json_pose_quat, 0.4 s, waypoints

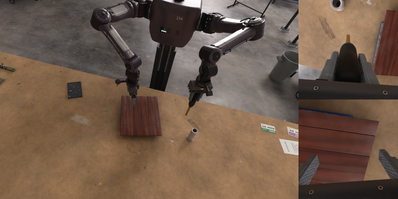R 456 -147 94, 0 0 -100, -87 -49 0, 105. L 525 222 292, 0 0 -100, 27 -96 0, 33. Base. Camera 1227 26 1038, -64 -4 -77, -21 97 12
{"right": {"position": [0.456, -0.147, 0.094], "rotation": [0.002, -0.862, 0.506, -0.001], "gripper": 0.105}, "left": {"position": [0.525, 0.222, 0.292], "rotation": [0.000, -0.991, -0.135, 0.000], "gripper": 0.033}, "base": [0.000, 0.000, 0.000]}

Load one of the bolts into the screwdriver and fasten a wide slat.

{"right": {"position": [0.455, -0.149, 0.094], "rotation": [0.003, -0.862, 0.506, 0.000]}, "left": {"position": [0.524, 0.221, 0.294], "rotation": [0.001, -0.991, -0.134, 0.000], "gripper": 0.001}, "base": [0.000, -0.085, 0.000]}
